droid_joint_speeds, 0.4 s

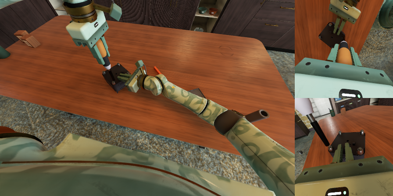R joints 62 5 -76 87 -131 23 -13, 484 231 94, 22 94 -25, 97 -22 1, 10. L joints 120 57 -89 119 147 -122 15, 443 248 242, 0 -1 -100, -100 0 0, 34. Torso joints 225. Base. Head 14 60. Camera 181 16 481, 48 12 -87, 24 -97 0

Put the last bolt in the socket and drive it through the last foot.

[0.00, 0.00, 0.00, 0.00, 0.00, 0.00, 0.00, 0.91, -0.05, 0.08, 0.01, 0.02, -0.05, 0.00, -0.07, 1.00, 0.000, 0.000, 0.000, 0.000, 0.00, 0.00]
